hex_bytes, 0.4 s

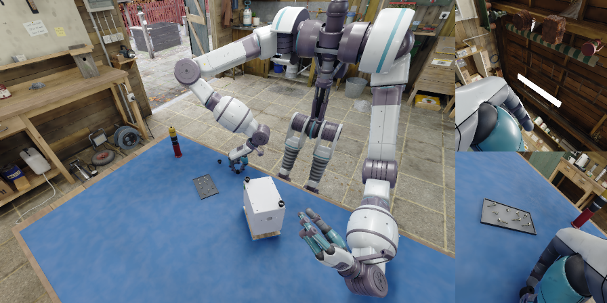R 15 818 831, 0 100 0, -99 0 11, 3, tips 22 42 152, 24 75 155, 9 56 78. L 201 541 349, -46 -35 82, 63 52 58, 19, tips 21 -30 153, 22 -86 155, 9 -54 92. Base. Camera 843, -3 64 77, 100 5 0

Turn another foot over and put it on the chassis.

9148084CA9AB88D867FFF8008008008057F18038008008007F28109948C66846F6D45800800800800800800800800800800800800
